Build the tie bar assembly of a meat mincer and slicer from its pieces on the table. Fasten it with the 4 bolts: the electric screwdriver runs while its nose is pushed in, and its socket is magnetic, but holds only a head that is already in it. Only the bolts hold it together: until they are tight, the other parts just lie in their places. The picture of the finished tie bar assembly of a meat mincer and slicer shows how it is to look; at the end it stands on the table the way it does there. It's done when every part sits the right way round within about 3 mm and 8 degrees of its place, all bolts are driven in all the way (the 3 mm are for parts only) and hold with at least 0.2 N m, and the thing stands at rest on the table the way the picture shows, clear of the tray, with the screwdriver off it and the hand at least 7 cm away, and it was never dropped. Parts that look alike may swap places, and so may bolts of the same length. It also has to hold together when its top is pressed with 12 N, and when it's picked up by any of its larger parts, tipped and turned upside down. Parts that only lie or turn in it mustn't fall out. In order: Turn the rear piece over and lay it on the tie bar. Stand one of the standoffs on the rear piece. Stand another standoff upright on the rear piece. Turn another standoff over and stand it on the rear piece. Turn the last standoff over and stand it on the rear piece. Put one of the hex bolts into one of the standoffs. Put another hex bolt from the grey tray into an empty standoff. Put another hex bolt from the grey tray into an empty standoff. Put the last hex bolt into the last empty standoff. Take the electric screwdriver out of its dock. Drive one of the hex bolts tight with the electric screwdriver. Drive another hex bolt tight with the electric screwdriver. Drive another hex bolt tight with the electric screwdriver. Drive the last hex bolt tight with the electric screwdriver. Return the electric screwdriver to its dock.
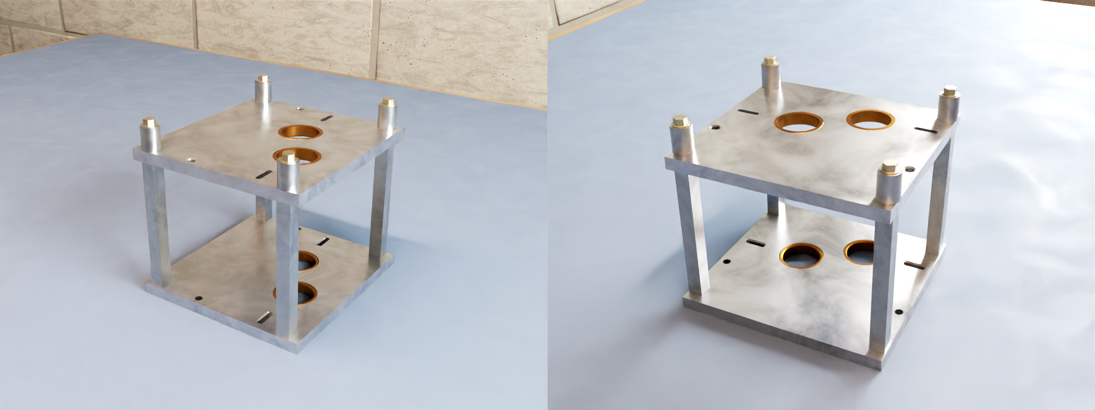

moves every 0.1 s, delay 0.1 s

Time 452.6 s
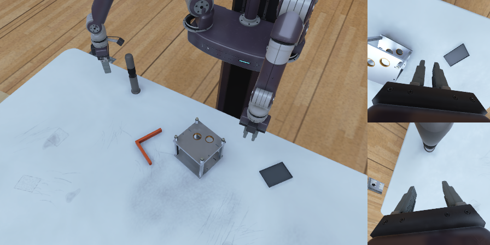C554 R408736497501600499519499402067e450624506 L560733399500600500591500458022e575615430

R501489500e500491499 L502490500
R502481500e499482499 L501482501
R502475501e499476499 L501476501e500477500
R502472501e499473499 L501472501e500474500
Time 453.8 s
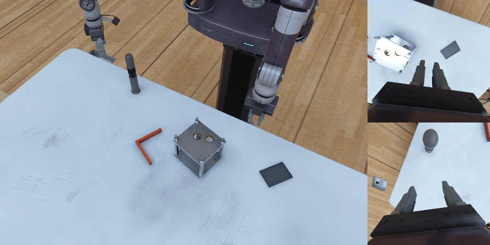C554 R408711497501600499519499402067e450599506 L560708399500600500591500458022e575590431

hold
hold
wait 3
B499502500
B495511500
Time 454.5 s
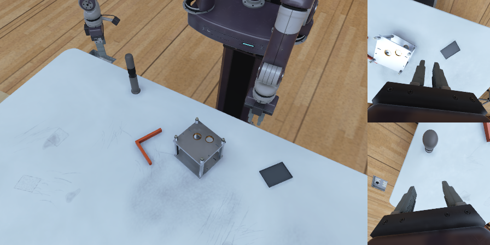C554 R408711497501600499519499402067e451599506 L560708399500600500591500458022e576590431

B488525500
R505496500 B481537500
B478543501
B479542501
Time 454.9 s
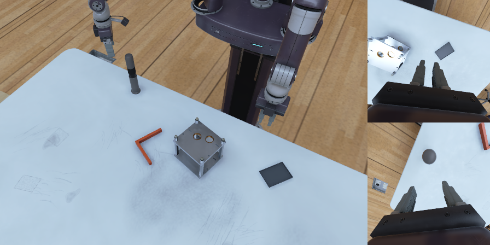C554 R424710496501600499519499402067e467598505 L577707399500600500591500458022e592590430

B483534500
B490520500
hold
hold
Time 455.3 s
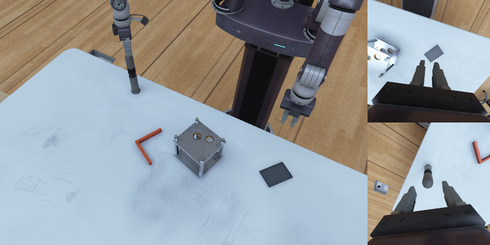C554 R436710496500600499519499402067e477599505 L589708398499600500591500458022e602590430

hold
hold
hold
hold
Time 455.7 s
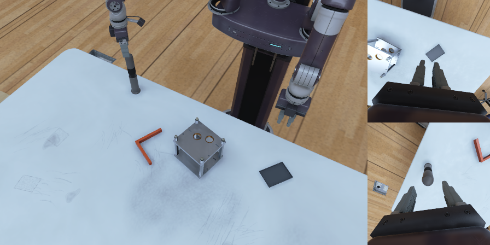C554 R434711496501600499519499402067e477598505 L587707398500600500591500458022e602590430

hold
hold
hold
hold
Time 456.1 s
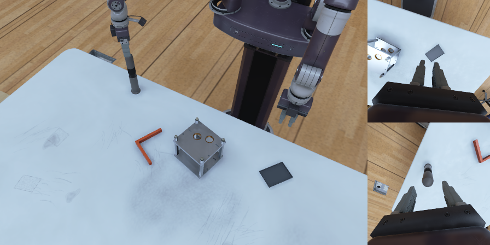C554 R434711496501600499519499402067e477599505 L587708398500600500591500458022e602590430

hold
hold
hold
hold
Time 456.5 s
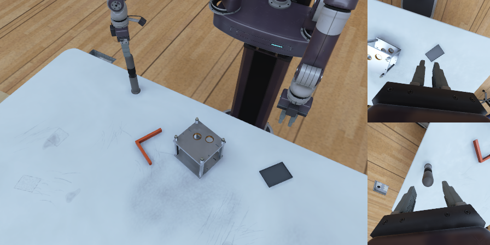C554 R435710496501600499519499402067e477599505 L587707398500600500591500458022e602590430

hold
hold
hold
R502500501
R502503501
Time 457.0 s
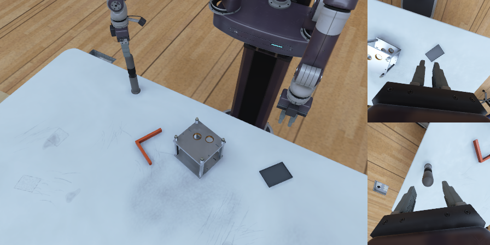C554 R435711496501600499519499402067e477599505 L587707398500600500591500458022e602590430

R502508501
R502514501
R502519502
R502524502
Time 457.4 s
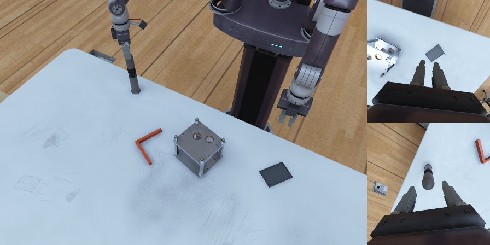C554 R435716496501600499519499402067e476601505 L587707398500600500591500458022e602590430

R502528502
R502530501
R502529501
R501525500
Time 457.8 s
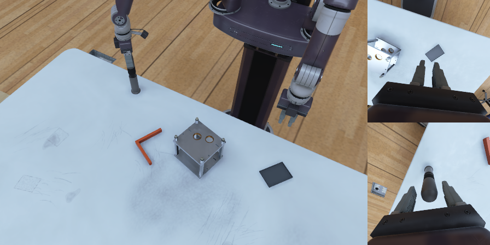C554 R435730497501600500519499402067e470612504 L587707398500600500591500458022e602590430

R502520500
R502513500
R502508501
R501503501
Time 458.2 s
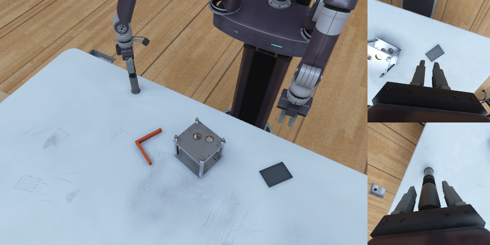C554 R435736497501600500519499402067e468617504 L587707398500600500591500458022e602590430

hold
R501499500500500500460
R501499500500500500460
R501499500500500500460
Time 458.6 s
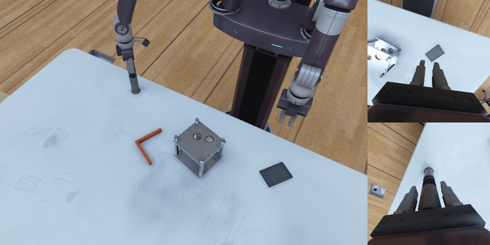C554 R435737497501600500519499402044e468619504 L587707398500600500591500458022e602590430

R501499501500500500462
hold
hold
hold
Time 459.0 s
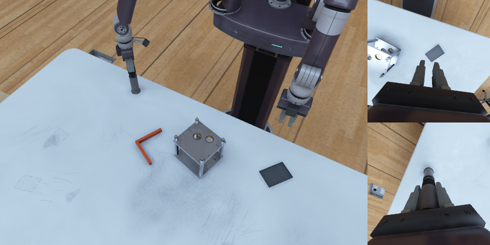C554 R435737496501600499519499402038e468619504 L587707398500600500591500458022e602590430

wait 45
R501497501
R501492501
R501485501
R501476501
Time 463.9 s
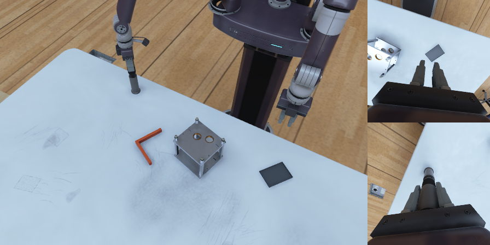C554 R435735497501600499519499402038e469616504 L587707398500600500591500458022e602590430

R502470500
R502466500
R501463499
R501460499
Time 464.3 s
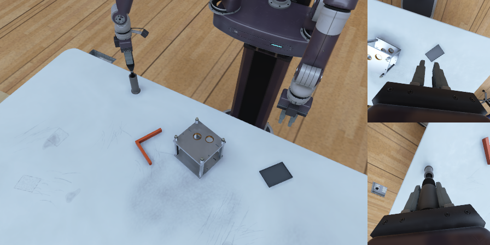C554 R435723497501600499519499402038e472609504 L587707398500600500591500458022e602590430

R503461498501499500500
R509463493500497500500
R516468487500496500500
R522474481500493500500
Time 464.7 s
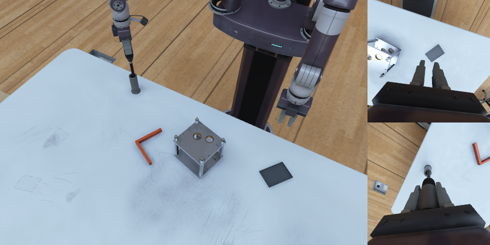C554 R438708494501600500522500402038e478597504 L587707398500600500591500458022e602590430

R526481475500491500500
R530486471500489500500
R533490468500488499500
R535491466499486499500
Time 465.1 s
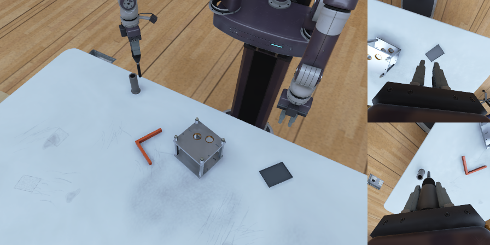C554 R450701482500600501538501407038e490588497 L587707398500600500591500458022e602590430

R536492465499485499500
R537492465500485500500
R537493465500485500500
R538493465499485499500
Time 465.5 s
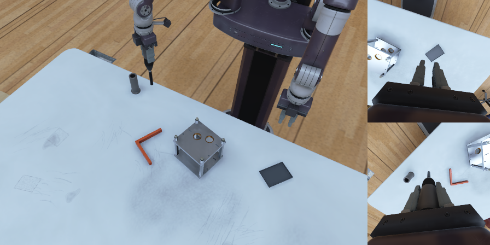C554 R466698467500600501557501418038e499584490 L587707398500600500591500458022e602590430

R538494466499484499500
R537494466499484499500
R536494466499484499500
R536493466500484500500
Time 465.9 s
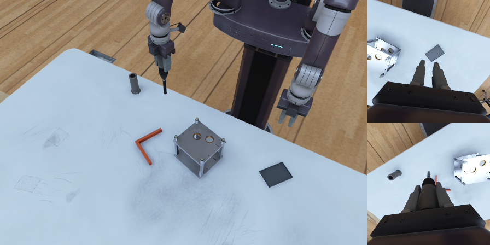C554 R481697452501600501574500433038e508582483 L587708398500600500591500458022e602590430

R537493465500483500500
R537493466499484499500
R537495467499485499500
R536497466499485499500
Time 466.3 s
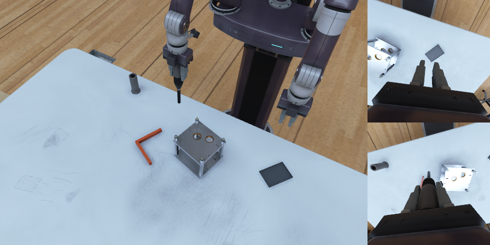C554 R496695438500600501588500452038e517582476 L587708398500600500591500458022e602590430

R534498468499486499500
R530499473499488500500
R523500479499491500500
R517501485500494499500
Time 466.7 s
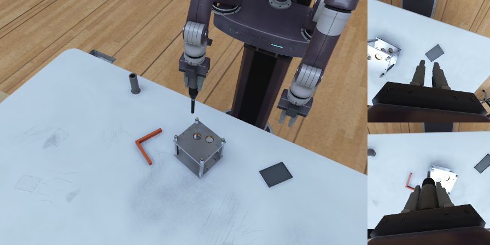C554 R509695426500600501595500468038e523585470 L587708398500600500591500458022e602590430

R511501491500496499500
hold
hold
hold
